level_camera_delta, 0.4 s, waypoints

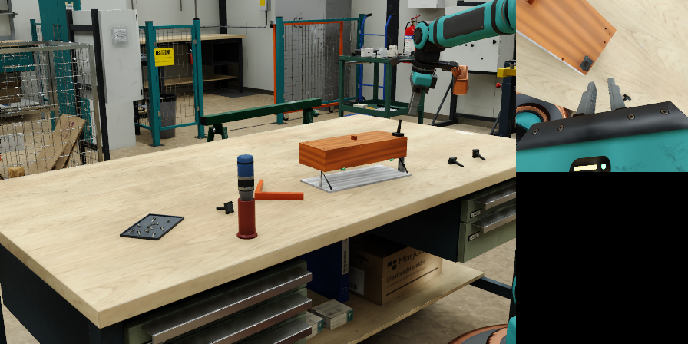R 459 308 1815, -14 96 23, 16 -20 97, 22. Camera 505, 0 26 96, 100 2 0

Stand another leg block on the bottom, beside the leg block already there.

R537514516520447495520
